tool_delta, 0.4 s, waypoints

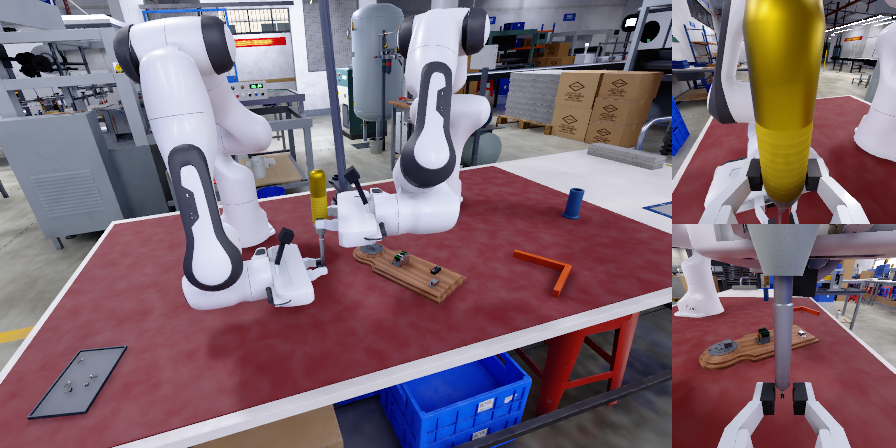R -61 424 647, 96 0 28, 28 0 -96, 15. L -47 304 651, -100 -1 -1, -1 -1 100, 33. Camera 519, -2 44 90, 100 6 0

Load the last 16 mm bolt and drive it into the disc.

R499500500500500500500 L502500500500500500467
